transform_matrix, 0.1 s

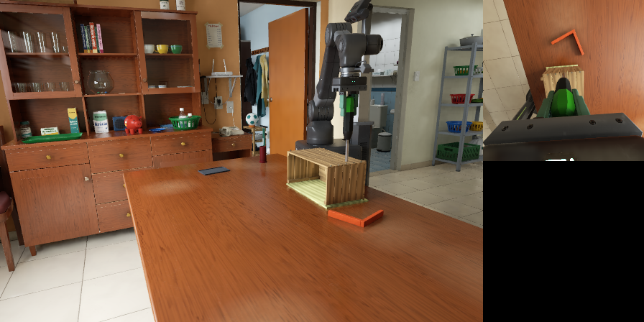R 162 610 1105, -1 0 -100, 97 26 0, 33. Base. Camera 626 1699 1210, -7 -97 -23, -100 8 -3
matrix: -0.259 0.966 -0.005 0.162 0.966 0.259 0.002 0.610 0.004 -0.004 -1.000 1.105; gripper: 0.033
base: 0.000 0.000 0.000

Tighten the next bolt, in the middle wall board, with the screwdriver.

matrix: -0.259 0.966 -0.006 0.162 0.966 0.259 0.003 0.609 0.004 -0.005 -1.000 1.100; gripper: 0.000
